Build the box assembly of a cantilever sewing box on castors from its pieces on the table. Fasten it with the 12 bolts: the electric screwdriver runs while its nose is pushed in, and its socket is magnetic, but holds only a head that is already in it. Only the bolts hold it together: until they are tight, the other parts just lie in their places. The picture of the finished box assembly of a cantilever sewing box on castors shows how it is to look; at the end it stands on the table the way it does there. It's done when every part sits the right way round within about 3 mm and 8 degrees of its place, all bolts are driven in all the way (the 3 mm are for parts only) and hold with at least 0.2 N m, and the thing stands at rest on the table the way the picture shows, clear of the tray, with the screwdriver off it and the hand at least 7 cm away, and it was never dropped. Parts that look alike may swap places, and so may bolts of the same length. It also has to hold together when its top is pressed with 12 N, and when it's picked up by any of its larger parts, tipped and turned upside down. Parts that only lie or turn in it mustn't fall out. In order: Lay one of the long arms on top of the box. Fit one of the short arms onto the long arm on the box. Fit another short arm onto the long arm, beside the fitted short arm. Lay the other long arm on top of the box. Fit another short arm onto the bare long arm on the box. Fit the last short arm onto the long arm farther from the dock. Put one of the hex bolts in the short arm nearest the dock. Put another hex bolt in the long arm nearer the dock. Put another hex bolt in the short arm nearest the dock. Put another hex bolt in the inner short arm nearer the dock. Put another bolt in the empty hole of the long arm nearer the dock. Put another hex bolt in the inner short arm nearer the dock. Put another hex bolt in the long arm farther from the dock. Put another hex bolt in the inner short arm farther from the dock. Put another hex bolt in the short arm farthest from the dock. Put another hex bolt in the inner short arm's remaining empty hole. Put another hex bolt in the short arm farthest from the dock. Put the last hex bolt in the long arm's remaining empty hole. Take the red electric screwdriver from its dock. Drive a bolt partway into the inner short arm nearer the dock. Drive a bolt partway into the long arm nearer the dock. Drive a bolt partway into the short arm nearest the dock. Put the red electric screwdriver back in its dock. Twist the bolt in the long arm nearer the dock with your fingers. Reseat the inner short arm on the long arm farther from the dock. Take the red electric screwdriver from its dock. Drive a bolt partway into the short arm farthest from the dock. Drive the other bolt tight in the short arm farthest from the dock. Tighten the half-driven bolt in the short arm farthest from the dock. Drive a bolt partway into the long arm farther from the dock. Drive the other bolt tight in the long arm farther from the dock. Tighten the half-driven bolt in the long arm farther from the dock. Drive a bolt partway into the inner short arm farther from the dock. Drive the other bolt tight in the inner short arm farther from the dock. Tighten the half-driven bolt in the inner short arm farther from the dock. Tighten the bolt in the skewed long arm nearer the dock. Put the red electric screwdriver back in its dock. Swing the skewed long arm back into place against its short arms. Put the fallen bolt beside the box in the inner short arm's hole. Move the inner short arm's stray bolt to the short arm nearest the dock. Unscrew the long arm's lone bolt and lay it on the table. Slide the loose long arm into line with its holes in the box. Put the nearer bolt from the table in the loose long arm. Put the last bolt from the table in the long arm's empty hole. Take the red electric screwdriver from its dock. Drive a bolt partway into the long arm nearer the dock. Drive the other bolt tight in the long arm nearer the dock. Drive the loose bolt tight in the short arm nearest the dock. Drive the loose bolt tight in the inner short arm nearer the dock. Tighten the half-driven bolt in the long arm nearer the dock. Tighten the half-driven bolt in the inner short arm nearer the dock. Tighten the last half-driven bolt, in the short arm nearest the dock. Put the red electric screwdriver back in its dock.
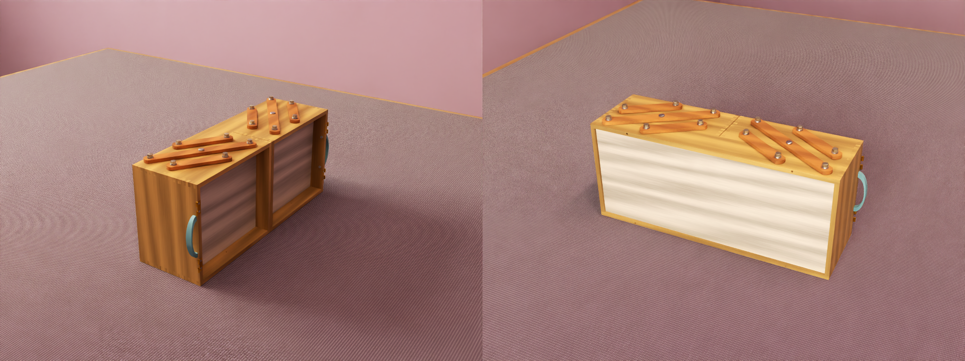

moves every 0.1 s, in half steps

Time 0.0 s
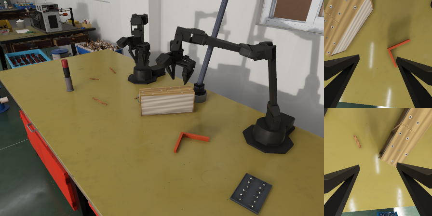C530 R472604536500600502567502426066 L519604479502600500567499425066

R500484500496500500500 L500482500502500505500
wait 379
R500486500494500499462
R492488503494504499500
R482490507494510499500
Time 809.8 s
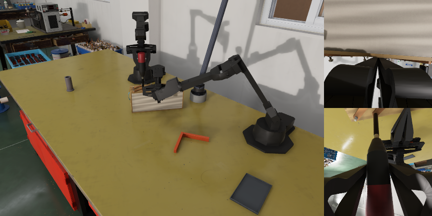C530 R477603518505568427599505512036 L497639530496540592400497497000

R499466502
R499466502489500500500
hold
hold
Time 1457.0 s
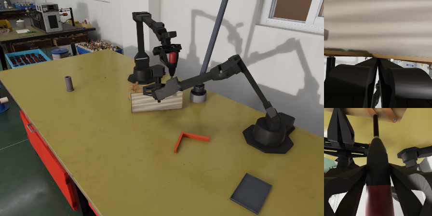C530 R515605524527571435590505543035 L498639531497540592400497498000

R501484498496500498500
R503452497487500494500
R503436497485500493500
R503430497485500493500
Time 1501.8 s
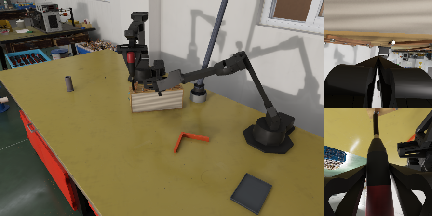C530 R464602515498569428600504500035 L498632531494546589400496495000

L494422537451472531500
L489424545447464535500
L478428554449454536500
L469434560454446539500
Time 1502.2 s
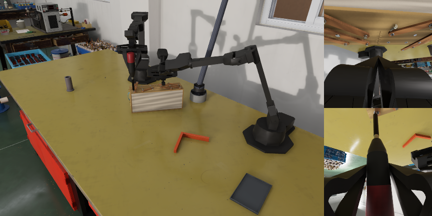C530 R464602515498569428600504500035 L496626537471569566404481478000

L457440571465440539500
L445444574475438541500
L433454571484438545500
L423476560486440546500
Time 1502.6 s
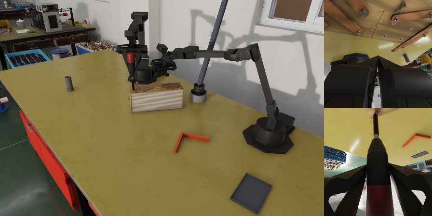C530 R464602515498569428600504500035 L489624548442572537422463450000

L417482544484446550500
L416478531482454551500
L425478515481464546500
L438482505483476538500
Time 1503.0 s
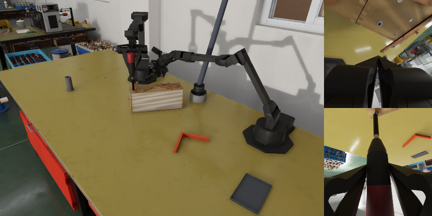C530 R464602515498569428600504500035 L478626553422561514446445436000

L456488500487486529500
L474494499491492520500
L488496503
L495494506499500508500
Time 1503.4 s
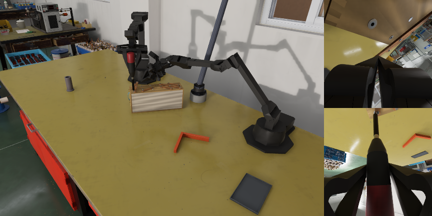C530 R464602515498569428600504500035 L472630552414551501460433437000

L500490509
L502488510
L502488510503502503500
hold
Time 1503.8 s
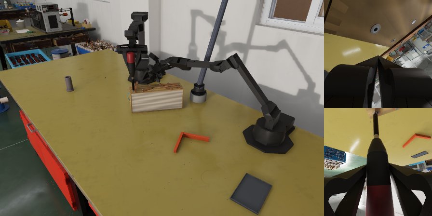C530 R464602515498569428600504500035 L471632552414550501460433438000

hold
hold
hold
hold
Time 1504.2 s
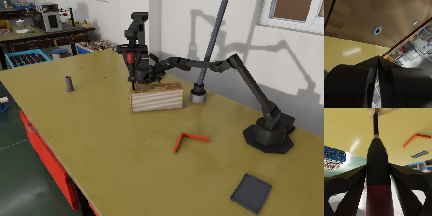C530 R464602515498569428600504500035 L471632552414550501460433438000

hold
hold
hold
hold
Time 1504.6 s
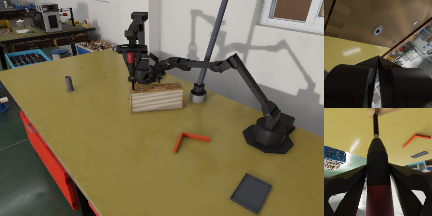C530 R464602515498569428600504500035 L471632552414551501460433438000

hold
hold
hold
L503478508
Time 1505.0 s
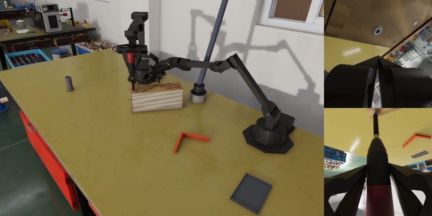C530 R464602515498569428600504500035 L471632552414551501460433438000

hold
hold
hold
hold
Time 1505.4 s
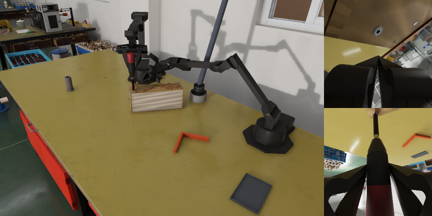C530 R464602515498569428600504500035 L471632552414551501460433438000

L503478508
hold
hold
hold
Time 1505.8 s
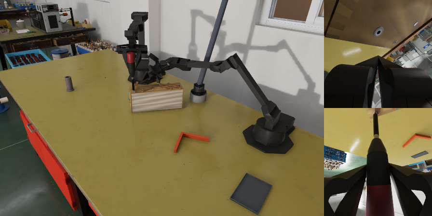C530 R464602515498569428600504500035 L471632552414551501460433438000

hold
hold
hold
hold
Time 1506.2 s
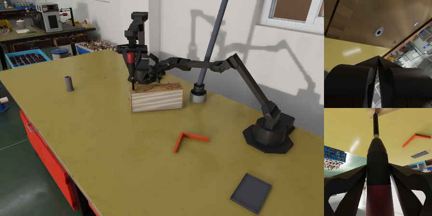C530 R464602515498569428600504500035 L471633552414551501460433438000

hold
hold
hold
hold
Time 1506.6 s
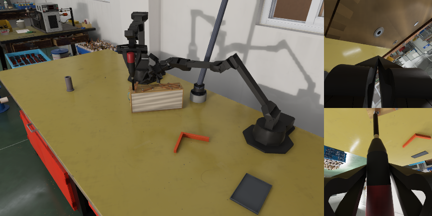C530 R464602515498569428600504500035 L471633552414551501460433438000

hold
hold
hold
hold
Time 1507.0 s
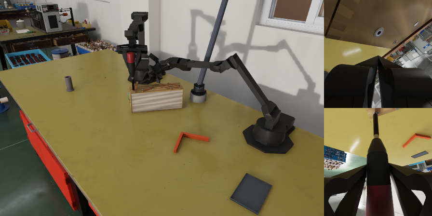C530 R464602515498569428600504500035 L471633552414551501460433438000

hold
hold
hold
hold
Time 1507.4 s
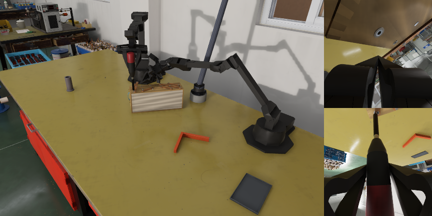C530 R464602515498569428600504500035 L471633552414551501460433438000

hold
hold
hold
hold
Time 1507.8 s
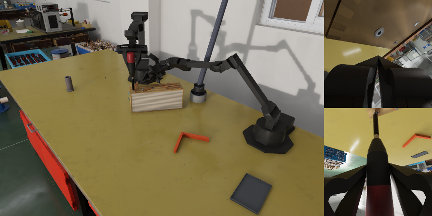C530 R464602515498569428600504500035 L471633552414551501460433438000

hold
hold
hold
hold
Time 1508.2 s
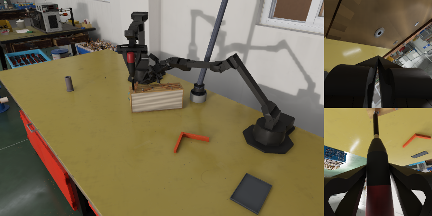C530 R464602515498569428600504500035 L471633552414551501460433438000

hold
hold
hold
hold
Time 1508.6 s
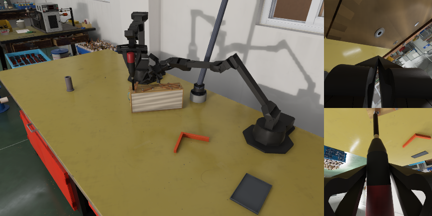C530 R464602515498569428600504500035 L471633552414551501460433438000

hold
hold
hold
hold
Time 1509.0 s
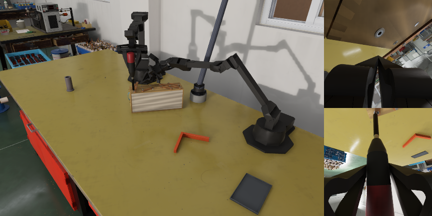C530 R464602515498569428600504500035 L471633552414551501460433438000

hold
hold
hold
hold
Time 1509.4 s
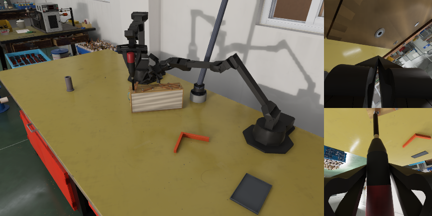C530 R464602515498569428600504500035 L472633552414551501460433438000

hold
hold
hold
L498472505
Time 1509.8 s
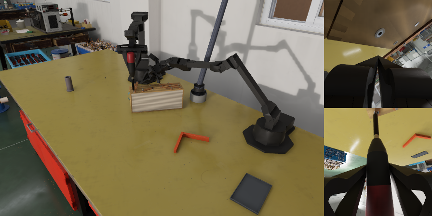C530 R464602515498569428600504500035 L472633552414551501460433438000

L493470501
L487468499504500506500
L482466496
L478464495
